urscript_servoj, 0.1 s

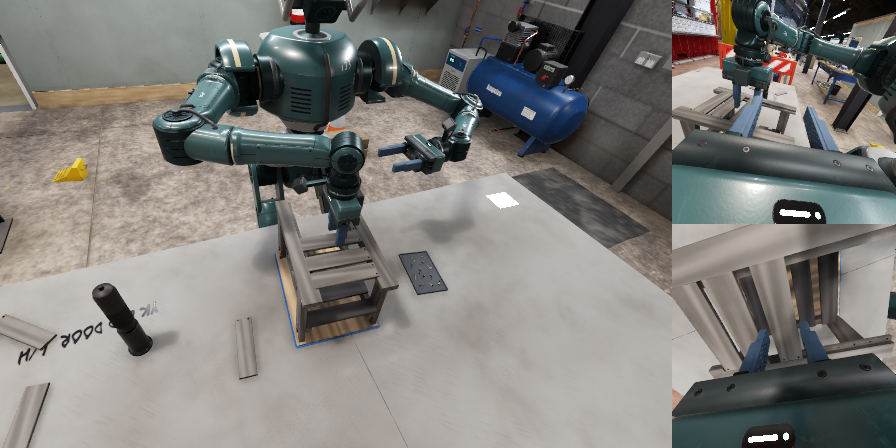R joints 91 29 -88 94 -89 92 -18, 476 -100 223, 0 1 -100, -99 12 0, 42. L joints 51 63 -60 118 -21 40 -84, 385 72 332, 1 -100 -1, -100 -1 0, 58. Torso joints 396. Base. Camera 918 -358 735, -63 36 -69, 41 91 10
servoj([1.5945, 0.5141, -1.5395, 1.6429, -1.5468, 1.6043, -0.3188]) # right
rq_move(157) # right
servoj([0.8960, 1.1077, -1.0391, 2.0668, -0.3678, 0.6969, -1.4716]) # left
rq_move(120) # left
set_torso([0.396])
set_base([0.000, 0.000, 0.0000])

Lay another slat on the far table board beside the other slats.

servoj([1.6291, 0.5096, -1.5167, 1.6330, -1.5145, 1.6427, -0.3220]) # right
servoj([0.8949, 1.1076, -1.0384, 2.0673, -0.3673, 0.6963, -1.4733]) # left
